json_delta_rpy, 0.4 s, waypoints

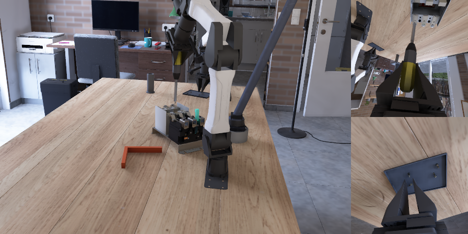R 178 -587 791, -1 0 -100, 90 -44 -1, 16. L 233 -2 1049, 32 -55 -77, 86 50 0, 30. Camera 65 1336 1302, 12 -94 -33, -99 -14 3

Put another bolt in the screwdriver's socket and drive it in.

{"right": {"position": {"x": 0.0, "y": 0.1, "z": -0.2}}, "left": {"position": {"x": 0.4, "y": -0.8, "z": -1.6}, "rotation": {"roll": 0.2, "pitch": 0.1, "yaw": 0.0}, "grip": 0.27}}
